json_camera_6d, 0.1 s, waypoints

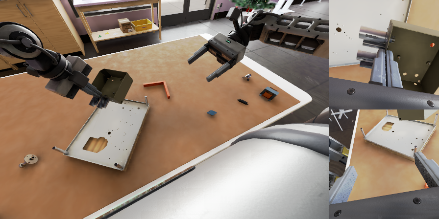R 120 -139 385, -80 59 12, -47 -74 49, 94. L -245 -57 411, 22 36 91, 33 -90 28, 0. Base. Head -25 54. Camera 1238, 0 -59 -81
{"right": {"position": [0.120, -0.139, 0.385], "rotation": [-0.378, -0.332, -0.864, -0.469, -0.736, 0.488], "gripper": 0.094}, "left": {"position": [-0.245, -0.057, 0.411], "rotation": [-0.916, -0.240, 0.320, 0.333, -0.901, 0.277], "gripper": 0.000}, "base": [0.000, 0.000, 0.000], "head": [-0.437, 0.944]}

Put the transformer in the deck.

{"right": {"position": [0.169, -0.135, 0.408], "rotation": [-0.485, -0.226, -0.845, -0.490, -0.730, 0.477], "gripper": 0.090}, "left": {"position": [-0.264, -0.038, 0.436], "rotation": [-0.963, -0.199, 0.184, 0.266, -0.824, 0.500], "gripper": 0.001}, "base": [0.000, 0.000, 0.000], "head": [-0.435, 0.944]}
